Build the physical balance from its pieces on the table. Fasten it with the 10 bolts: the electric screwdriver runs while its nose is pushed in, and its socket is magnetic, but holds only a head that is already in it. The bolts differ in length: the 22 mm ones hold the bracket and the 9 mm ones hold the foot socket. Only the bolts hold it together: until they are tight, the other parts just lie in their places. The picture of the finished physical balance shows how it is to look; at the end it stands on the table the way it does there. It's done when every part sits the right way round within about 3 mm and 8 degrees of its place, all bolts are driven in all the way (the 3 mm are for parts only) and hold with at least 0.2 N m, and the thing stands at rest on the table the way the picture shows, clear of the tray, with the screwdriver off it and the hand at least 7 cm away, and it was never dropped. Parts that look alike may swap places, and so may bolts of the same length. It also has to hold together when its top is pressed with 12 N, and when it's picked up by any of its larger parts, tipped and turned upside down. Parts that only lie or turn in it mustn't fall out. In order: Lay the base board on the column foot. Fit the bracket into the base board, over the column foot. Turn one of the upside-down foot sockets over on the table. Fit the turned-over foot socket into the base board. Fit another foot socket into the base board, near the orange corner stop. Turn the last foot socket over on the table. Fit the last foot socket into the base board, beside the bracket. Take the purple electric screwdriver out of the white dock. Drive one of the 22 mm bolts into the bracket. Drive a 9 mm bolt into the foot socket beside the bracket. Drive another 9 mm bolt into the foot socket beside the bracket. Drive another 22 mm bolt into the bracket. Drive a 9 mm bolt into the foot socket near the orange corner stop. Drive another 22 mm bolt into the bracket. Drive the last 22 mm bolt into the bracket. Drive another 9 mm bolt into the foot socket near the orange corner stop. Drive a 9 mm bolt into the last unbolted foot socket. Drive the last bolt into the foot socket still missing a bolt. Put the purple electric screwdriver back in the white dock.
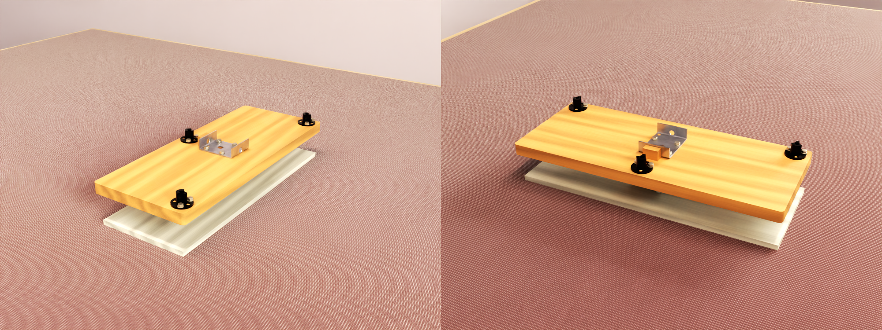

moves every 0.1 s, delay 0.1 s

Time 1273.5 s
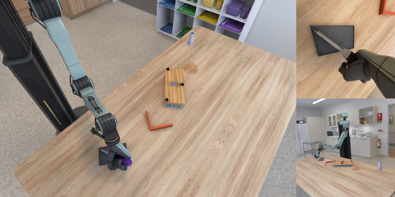C551 R461724316478557421562571534000t544576623i527549578m507548577r487545571e413684418

hold
Rr500501497
R500499501501499499500
Rm501508495
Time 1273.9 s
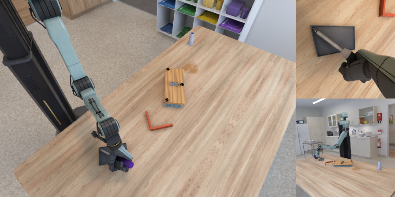C551 R462725316478560423561570537000t544576623i527549578m507548577r487545571e413683417

hold
hold
hold
hold
hold
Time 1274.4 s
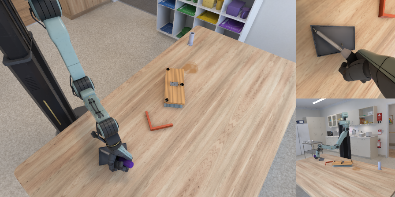C551 R462726316479560423561570538000t544576623i527549578m507548577r486545571e413683417

hold
Ri501507493m499508495
hold
hold
hold
hold
hold
hold
Rm500508495r499502497
hold
hold
Rr500502497
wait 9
Rm501508495
hold
Rr501502497
Rm500508495
hold
hold
hold
Rr499502497
hold
Rm499508495
hold
hold
R498499499501502500500
R492500495501508500500
R486502492501512500500
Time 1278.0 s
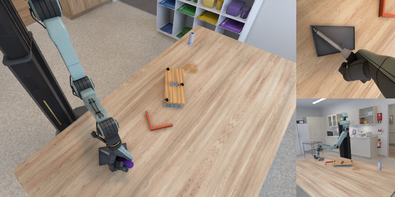C551 R461726315476560424561570536000t544576623i527549578m507548577r487545571e413683416

R483503492501513500500r500502498
R485502494501512500500
R489501498500507500500
R493500502
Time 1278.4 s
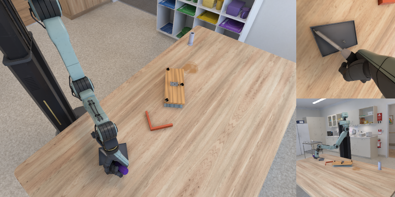C551 R454727312463561430567570525000t544576623i527549577m507548577r487545571e413681414

R495500504
R495499504498501501500r500502497
R494498502495504505500
R495496502491506509500m501508495
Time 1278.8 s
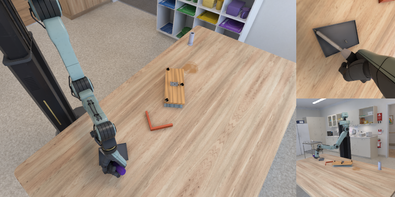C551 R451726313460559430566572522000t544576623i527549578m507548577r487545571e413682416

R495494502489507511500
R495493503489507511500
R495492503489507511500r500501497
R496492504488507511500
